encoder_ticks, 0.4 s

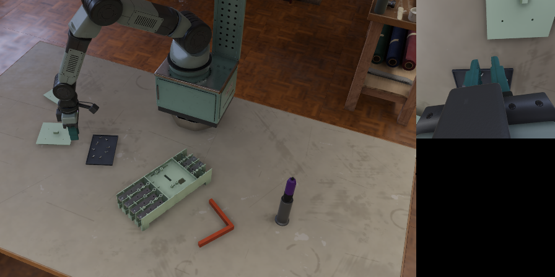R joints 34 51 -10 108 24 22 -1, 347 -332 70, 2 0 -100, -87 -49 -2, 20. Camera 1345 531 1347, -66 -23 -72, -37 93 4
2432,2631,1935,3282,2318,2293,2037,20

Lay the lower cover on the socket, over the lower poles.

2511,2697,1897,3137,2311,2391,2043,20
